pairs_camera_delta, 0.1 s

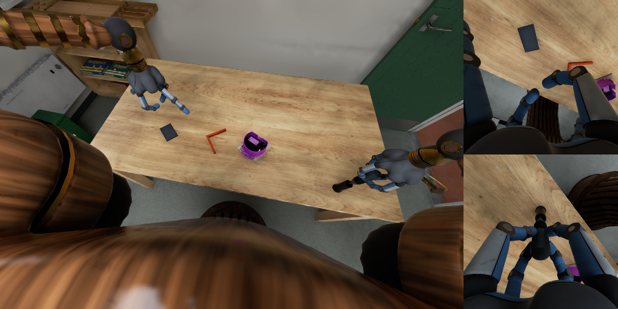R 575 92 644, -1 41 91, -98 -17 6, 30, tips 0 -25 177, 24 0 177, 0 24 178, -25 0 178. L -327 -231 710, 0 43 90, 41 -82 39, 16, tips 0 18 163, 146 0 158, 0 -18 163, -146 0 157. Base. Camera 841, 0 -43 -90

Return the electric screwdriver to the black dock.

R: position x=+0 y=+7 z=+14 rotation rx=+0.1 ry=+0.1 rz=+0.0 grip=-15 thumb thumb_x=+2 thumb_y=+21 thumb_z=-12 index index_x=-25 index_y=+0 index_z=-14 middle middle_x=-1 middle_y=-29 middle_z=-18 ring ring_x=+28 ring_y=-1 ring_z=-17 | L: position x=+0 y=+0 z=+0 grip=+1 thumb thumb_x=+0 thumb_y=+0 thumb_z=+0 index index_x=+0 index_y=+0 index_z=+0 middle middle_x=+0 middle_y=+0 middle_z=+0 ring ring_x=+0 ring_y=+0 ring_z=+0 | base forward=+0 left=+0 turn_left=+0.0
